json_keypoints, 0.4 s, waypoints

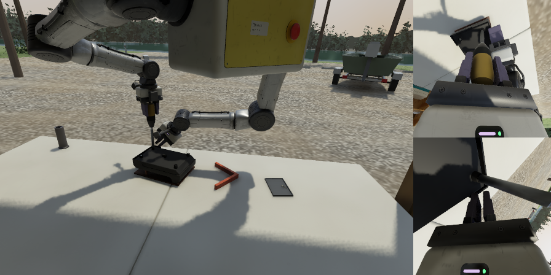R 463 -3 847, 58 35 -74, 64 37 67, 9. L 453 40 1005, 0 0 -100, 0 -100 0, 37. Base. Camera -399 413 1287, 72 -57 -40, -61 -79 3
{"right": {"points": [393.5, -44.4, 936.2, 453.5, -8.0, 837.7, 471.8, 2.5, 856.9]}, "left": {"points": [453.4, 40.1, 1125.1, 453.6, 11.2, 1005.2, 453.4, 67.8, 1005.0]}, "base": [0.0, 0.0, 0.000]}

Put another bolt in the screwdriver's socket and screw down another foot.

{"right": {"points": [392.9, -43.9, 931.6, 452.1, -8.2, 832.4, 471.3, 2.8, 852.2]}, "left": {"points": [452.1, 43.2, 1115.2, 452.3, 19.4, 995.3, 452.1, 66.1, 995.1]}, "base": [0.0, 0.1, 0.000]}
